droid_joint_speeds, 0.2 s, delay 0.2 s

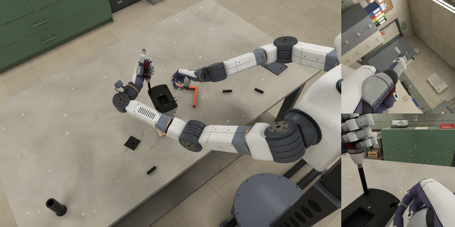R joints 70 1 -86 78 21 -49 108, 610 231 214, 14 65 -75, 99 -2 16, 0, tips 18 41 106, 19 52 107, 6 44 68, -10 42 60, -21 40 55. L joints 51 20 18 47 103 -97 12, 641 278 378, -35 -92 17, -93 32 -16, 0, tips 69 -93 79, 22 -38 76, 5 -34 70, -11 -30 64, -29 -43 73. Torso joints 717. Base. Camera -72 686 1165, 49 -30 -81, -59 -80 -6

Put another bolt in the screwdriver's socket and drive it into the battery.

[0.00, 0.00, 0.00, 0.00, 0.00, 0.00, 0.00, 1.00, 0.000, 0.000, 0.000, 0.000, 0.000, 0.000, 0.000, 0.000, 0.000, 0.000, 0.000, 0.000, 0.000, 0.000, 0.000, 0.00, 0.00, 0.00, -0.01, 0.00, 0.00, -0.01, 1.00, 0.000, 0.000, 0.000, 0.000, 0.000, 0.000, 0.000, 0.000, 0.000, 0.000, 0.000, 0.000, 0.000, 0.000, 0.000, 0.000, 0.000, 0.000, 0.00]
